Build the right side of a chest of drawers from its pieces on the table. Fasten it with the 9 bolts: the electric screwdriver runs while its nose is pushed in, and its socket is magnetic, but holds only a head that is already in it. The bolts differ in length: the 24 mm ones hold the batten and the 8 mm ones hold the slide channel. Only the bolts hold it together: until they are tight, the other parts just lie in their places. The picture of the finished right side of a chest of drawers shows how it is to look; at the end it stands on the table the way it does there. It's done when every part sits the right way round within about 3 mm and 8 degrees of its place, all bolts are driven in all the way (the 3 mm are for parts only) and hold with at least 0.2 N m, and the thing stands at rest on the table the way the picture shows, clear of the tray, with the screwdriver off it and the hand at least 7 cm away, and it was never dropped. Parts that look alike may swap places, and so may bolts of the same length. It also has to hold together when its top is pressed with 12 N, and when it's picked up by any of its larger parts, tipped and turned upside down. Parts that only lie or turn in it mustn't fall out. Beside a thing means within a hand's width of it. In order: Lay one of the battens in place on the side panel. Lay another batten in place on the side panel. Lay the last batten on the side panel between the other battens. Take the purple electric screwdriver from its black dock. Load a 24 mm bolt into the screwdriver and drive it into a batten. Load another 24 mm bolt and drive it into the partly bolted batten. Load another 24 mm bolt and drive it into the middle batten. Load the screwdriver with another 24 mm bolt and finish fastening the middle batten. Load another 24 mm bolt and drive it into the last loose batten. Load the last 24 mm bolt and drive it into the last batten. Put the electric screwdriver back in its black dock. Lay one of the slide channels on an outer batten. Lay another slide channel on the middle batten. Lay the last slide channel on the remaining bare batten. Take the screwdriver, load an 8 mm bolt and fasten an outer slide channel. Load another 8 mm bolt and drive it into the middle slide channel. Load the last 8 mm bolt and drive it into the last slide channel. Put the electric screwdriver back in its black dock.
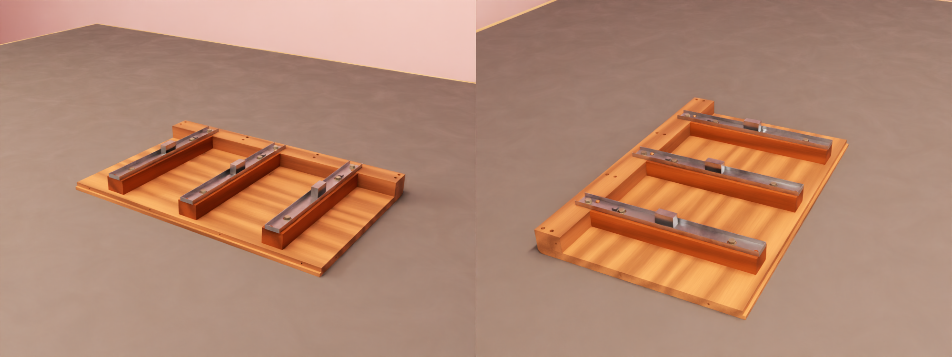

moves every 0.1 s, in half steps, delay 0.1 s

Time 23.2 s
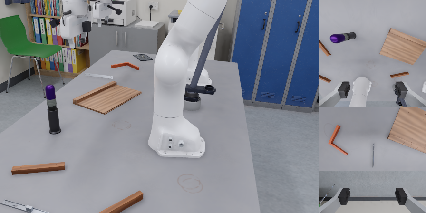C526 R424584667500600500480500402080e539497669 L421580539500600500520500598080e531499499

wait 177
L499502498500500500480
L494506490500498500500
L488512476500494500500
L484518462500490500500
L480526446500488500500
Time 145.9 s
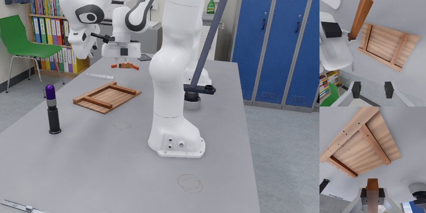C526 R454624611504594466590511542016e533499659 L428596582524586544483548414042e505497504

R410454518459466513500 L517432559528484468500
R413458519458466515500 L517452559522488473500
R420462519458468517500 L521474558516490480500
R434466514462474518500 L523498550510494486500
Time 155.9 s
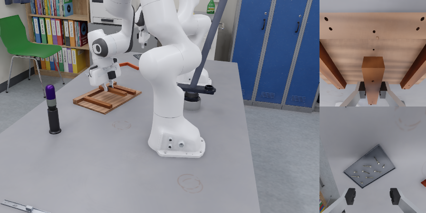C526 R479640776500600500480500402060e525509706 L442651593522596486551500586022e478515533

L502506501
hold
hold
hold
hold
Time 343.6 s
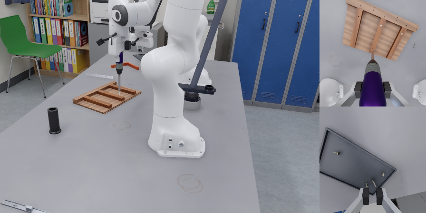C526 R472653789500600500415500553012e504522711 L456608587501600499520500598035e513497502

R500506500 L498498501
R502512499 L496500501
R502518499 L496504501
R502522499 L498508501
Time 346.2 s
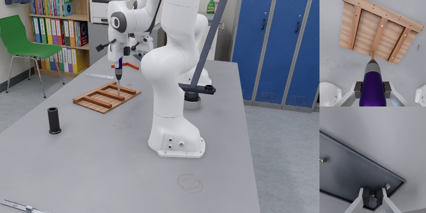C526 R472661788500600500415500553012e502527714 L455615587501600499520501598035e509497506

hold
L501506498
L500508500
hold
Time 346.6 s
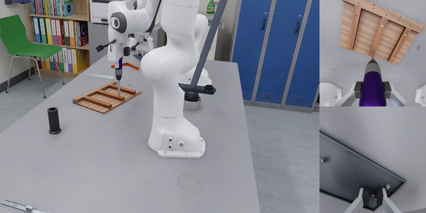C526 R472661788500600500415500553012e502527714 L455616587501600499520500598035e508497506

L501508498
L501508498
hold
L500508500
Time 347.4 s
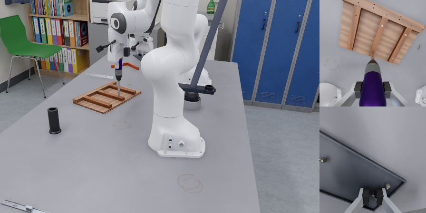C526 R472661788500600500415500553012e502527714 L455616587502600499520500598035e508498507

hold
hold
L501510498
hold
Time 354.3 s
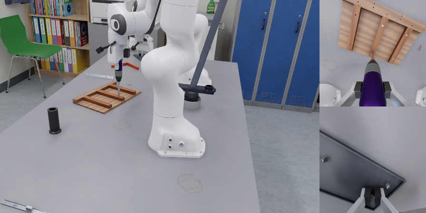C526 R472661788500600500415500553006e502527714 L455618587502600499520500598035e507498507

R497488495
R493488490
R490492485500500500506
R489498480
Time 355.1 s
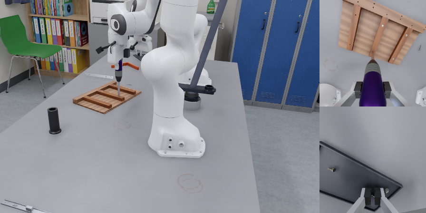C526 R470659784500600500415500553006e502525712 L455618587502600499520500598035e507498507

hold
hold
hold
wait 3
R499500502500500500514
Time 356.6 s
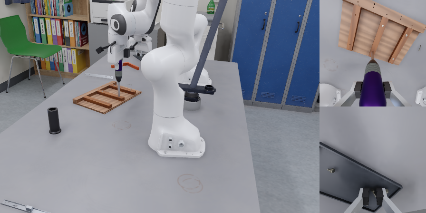C526 R470659784500600500415500553012e502525711 L455618587502600499520500598035e507498507

R511476513500500500503
R510478515
R510486515
R506494510500500500495
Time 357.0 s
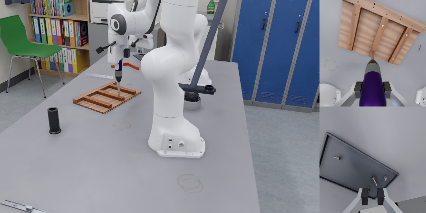C526 R472654787500600500415500553015e504522711 L455618587502600499520500598035e507498507

R503496505
R499498502
hold
hold
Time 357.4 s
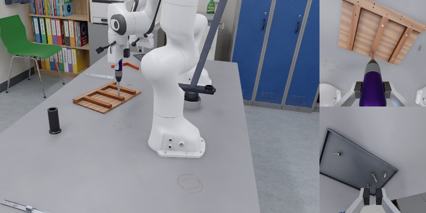C526 R472653788500600500415500553010e504522711 L455618587502600499520500598035e507498507

hold
hold
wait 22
R500502500500496500500
R499506502500490500500
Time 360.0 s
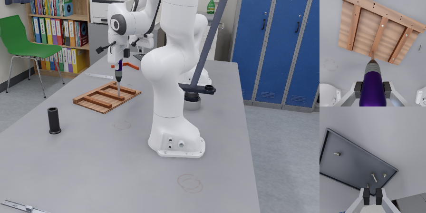C526 R472653788500600500415500553010e504522711 L455618587502600499520500598035e507498507

R499510504500484500500
R497514503500476500500
R497516503500474500500
R497518503500478500500
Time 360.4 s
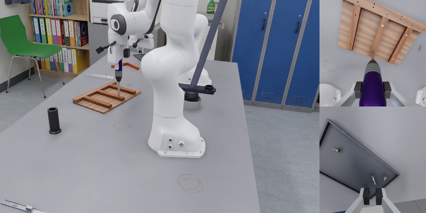C526 R472656789500600500408500540010e504523713 L455618587502600499520500598035e507498507

R499516504500486500500
R498516499
R501514498500498500500
R501512498
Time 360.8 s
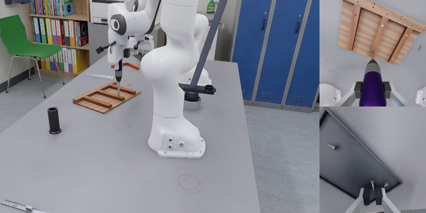C526 R471659789500600500405500532010e504526715 L455618587502600499520500598035e507498507

R500508500
hold
R500502500
hold
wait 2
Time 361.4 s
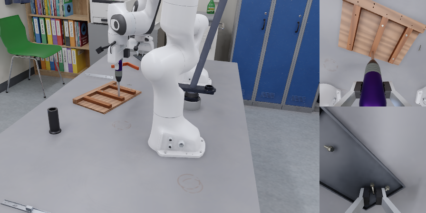C526 R471661789500600500405500531010e503527716 L455618587502600499520500598035e507498507

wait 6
R500500500500500500497
hold
hold
R500500500500500500497
hold
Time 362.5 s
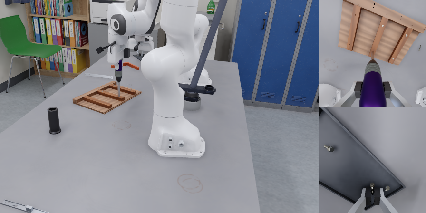C526 R471661789500600500405500531004e503527716 L455618587502600499520500598035e507498507

hold
hold
R499494502 L502500501
R500484500500500500505 L499494502500500500500
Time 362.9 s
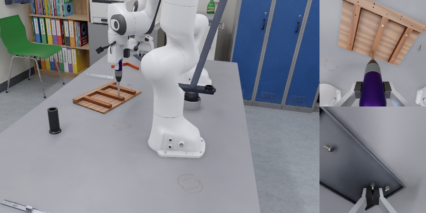C526 R471661789500600500405500531002e503527716 L455618587502600499520500598035e507498507

R501472498 L495494511493500496500
R498466493498500499500 L488498521486500490500
R493462479494500500500 L484496527480500488500
R490460462487498501500 L484496527480500488500
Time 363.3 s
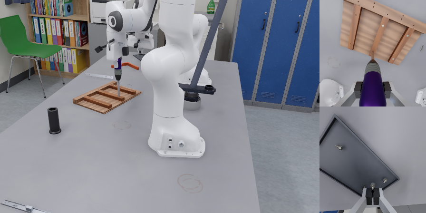C526 R471654787499600498405500531002e506522712 L453617590507599489520510597035e501499512

R488466440482498503500 L486500527482500489500
R485474423478498504500 L486504527484500489500
R478480409474498505500 L485506529484500489500
R476482402469498506500 L484506527484500489500e448528535
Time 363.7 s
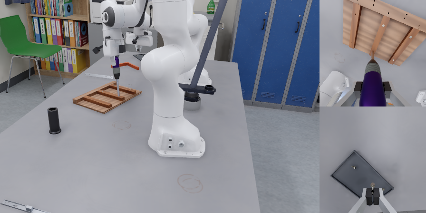C526 R468648774497599486405501530002e509517708 L451617595514596476522521595035e494502518

R473482399467498505500 L489498518491500493500
R473480397467498507500 L496486507
R471480392467498507500 L499478502
R472484388467498507500 L499474504501500502500
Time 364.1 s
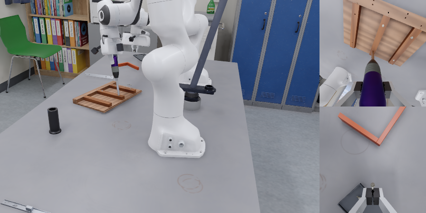C526 R462644750492592462404503528002e514511702 L449616598518594471523525594035e488505522

R474486388467498507500 L494468507501500502500
R478488394469498508500 L489458516503500503500
R478488396469498508500 L483446524509500505500
R476488395467498507500 L476438533513500506500
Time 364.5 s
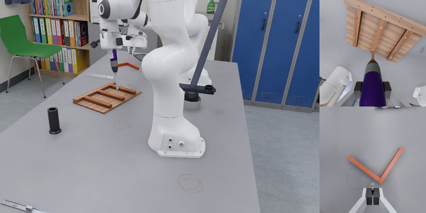C526 R457642730489583445404504526002e515509699 L447609600516595473522524595035e489504521

R474486395467498507500 L469430543514500508500
R472484392467498507500 L467430549516498509500
R471480392468498510500 L465428548518498511500
R473480390468498510500 L464428546520500512500
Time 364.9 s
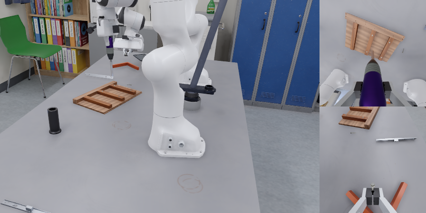C526 R451638707486568428403505524002e514509697 L441595610511598484520514597035e491503519

R476482393469498508500e494502498 L465434542518500509500
R478482394467500507500 L469444537516500509500
R478482396467500507500 L475460528512500508500
R476480395468500510500 L481472522509500505500
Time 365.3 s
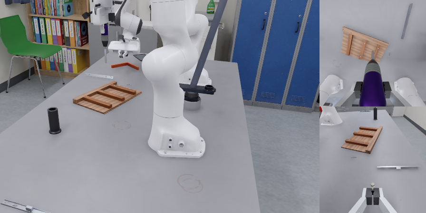C526 R446634685483549414402504522002e513509696 L434582618504600496520503598035e492503519

R476482395468500510500 L488484513506500502500
R476484395469500508500 L494494507504500501500
R474486395469500508500
R469486396469500508500 L498498499
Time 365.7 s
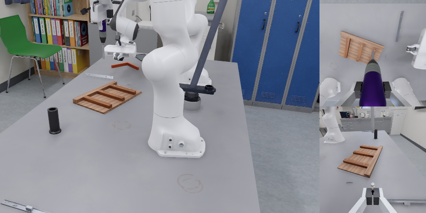C526 R441631663481528406402503521002e508511695 L432579621502600500520500598035e491503519

R470488394469500508500
R473488397471500508500
R477486404473502507500
R481484413477502506500
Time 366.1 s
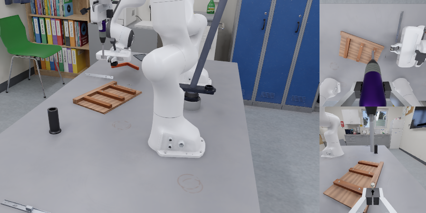C526 R435628641481506402402501519002e500517695 L432579621502600500520500598035e491503519

R482488424484500504500
R486494434489500503500
R490498447
R495500459
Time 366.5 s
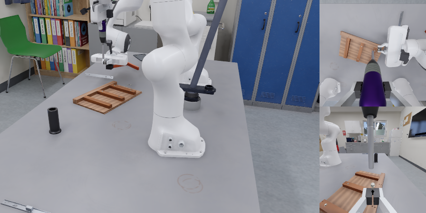C526 R431626626481495402402500519002e494521693 L432579621502600500520500598035e491503519

R497500474
R498500485
R498500491
hold
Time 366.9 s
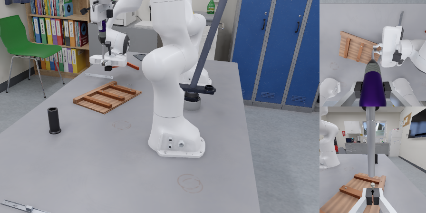C526 R431626620480495402402500520002e493522691 L432579621502600500520500598035e491503519

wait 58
L500500500
L499504498
L497510497
L497512497
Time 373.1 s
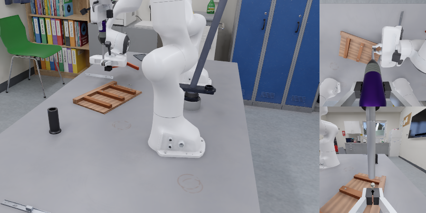C526 R431626620480495402402500520002e493522691 L432580620502600500520500598035e491503519

L498510499
L500508500
L501508498
L500508500
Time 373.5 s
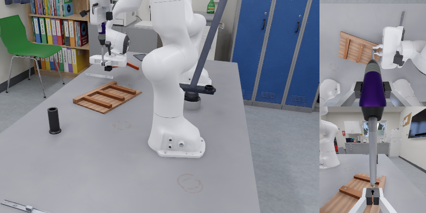C526 R431626620480495402402500520002e493522691 L431582620502600500520500598035e491504519

R500498500 L500508500
L499508504
L501508504
L500510506
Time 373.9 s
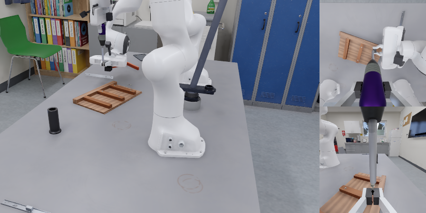C526 R431626621480495402402500520002e493522691 L431583620502600500520500598035e490504520

R501496498502500499500
R500496500509500498500
R499494502515500498500 L501506498
R499496502518500497490
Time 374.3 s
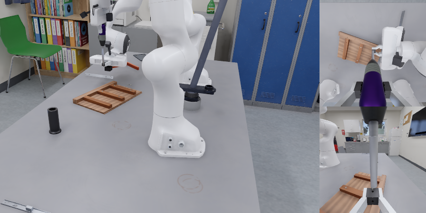C526 R431626621480500402402500520001e495519689 L431584621502600500520500598035e490504520

R499498502516500496500 L501506498
R502498501509500498500 L501510498
L501512498
R500498500500500500505 L501512498
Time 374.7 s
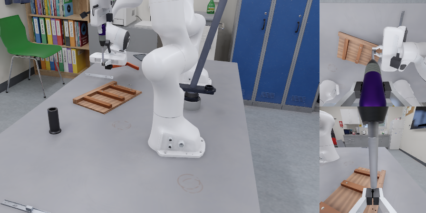C526 R431626621480509402402501520002e497516687 L431584621502600500520499598035e490504520

R498498499498500501500 L502512499498500501500
R498498499491500502500
R501498498484500504500 L502508501
R501496498480500503500 L499502504
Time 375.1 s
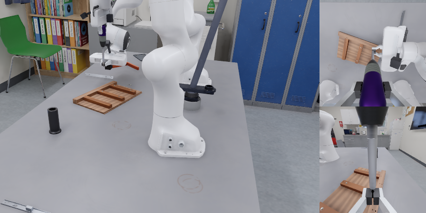C526 R431626621480507402402500520002e496517687 L431585621501600500520500598034e490504520

R501496498482500503505 L499494502
R500496500489500501490 L499498502
L502500501
hold
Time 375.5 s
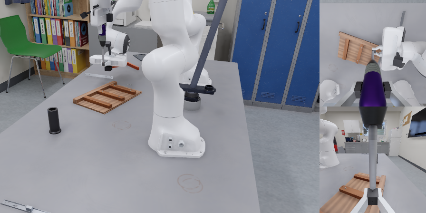C526 R431626621480496402402501520000e493521691 L431584621501600499520500598035e489504521

L500500500
hold
hold
hold
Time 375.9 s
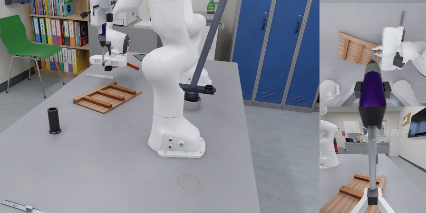C526 R431626620480495402402501520000e493521691 L431584621501600499520500598035e489504520

hold
hold
hold
hold
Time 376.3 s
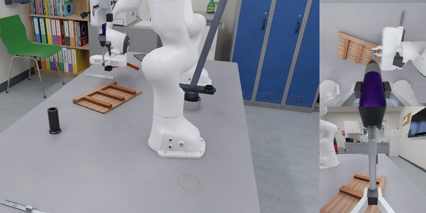C526 R431626620480496402402501520000e493521691 L431584621502600500520500598035e489504520

hold
hold
hold
hold
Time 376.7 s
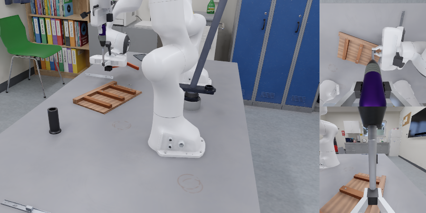C526 R431626620480496402402501520000e493521691 L431584621501600500520500598035e490504520

hold
hold
hold
hold
